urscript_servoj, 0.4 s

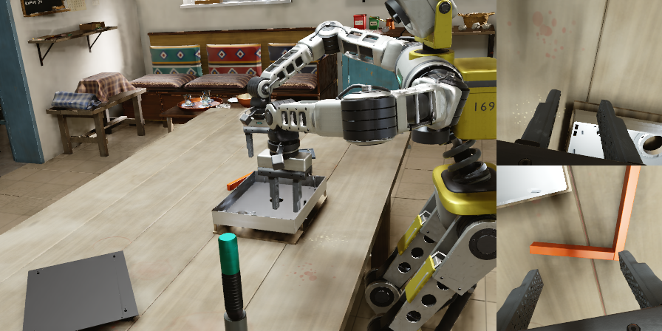R joints 106 38 -125 89 -75 65 -34, 493 -222 93, 0 1 -100, 98 -22 0, 80. L joints 107 61 -113 121 -88 79 132, 376 248 136, 1 0 -100, 96 -27 1, 39. Torso joints 366. Base. Camera 238 1359 647, 18 -92 -34, -98 -16 -7
servoj([1.8474, 0.6659, -2.1827, 1.5455, -1.3110, 1.1406, -0.5924]) # right
rq_move(70) # right
servoj([1.8664, 1.0721, -1.9703, 2.1077, -1.5337, 1.3757, 2.3022]) # left
rq_move(164) # left
set_torso([0.366])
set_base([0.000, 0.000, 0.0000])

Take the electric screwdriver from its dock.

servoj([1.8766, 0.9284, -2.1885, 1.6283, -1.3955, 1.1960, -0.7474]) # right
rq_move(49) # right
servoj([1.9442, 1.2616, -1.9303, 1.9769, -1.4789, 1.5225, 1.9573]) # left
rq_move(154) # left
set_torso([0.363])
set_base([0.000, 0.000, -0.0005])
